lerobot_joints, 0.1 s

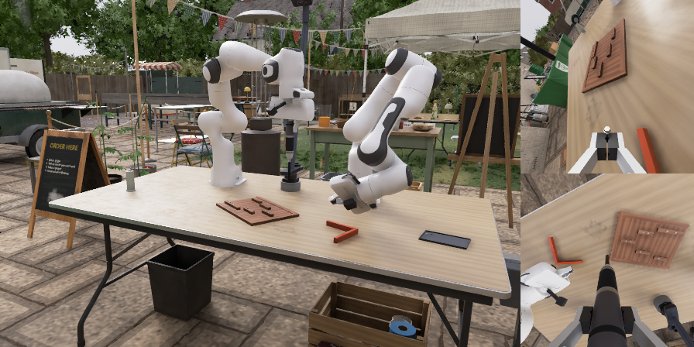R joints 22 25 40 87 -17 74 86, 451 178 361, 1 0 -100, -38 -92 0, 30. L joints -81 33 56 146 39 53 -16, 437 350 104, 0 -90 -43, -66 32 -68, 2. Camera 1811 738 511, -87 -44 -21, -45 89 0
{"right_j1.pos": 22.3, "right_j2.pos": 24.6, "right_j3.pos": 39.5, "right_j4.pos": 86.8, "right_j5.pos": -16.8, "right_j6.pos": 74.4, "right_j7.pos": 86.3, "right_grip.pos": 37, "left_j1.pos": -81.5, "left_j2.pos": 33.3, "left_j3.pos": 56.5, "left_j4.pos": 146.1, "left_j5.pos": 38.9, "left_j6.pos": 52.6, "left_j7.pos": -15.8, "left_grip.pos": 2}

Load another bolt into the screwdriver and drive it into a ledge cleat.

{"right_j1.pos": 22.3, "right_j2.pos": 24.8, "right_j3.pos": 39.5, "right_j4.pos": 86.5, "right_j5.pos": -16.8, "right_j6.pos": 74.6, "right_j7.pos": 86.2, "right_grip.pos": 0, "left_j1.pos": -76.3, "left_j2.pos": 37.3, "left_j3.pos": 55.4, "left_j4.pos": 145.7, "left_j5.pos": 45.9, "left_j6.pos": 54.2, "left_j7.pos": -2.4, "left_grip.pos": 0}
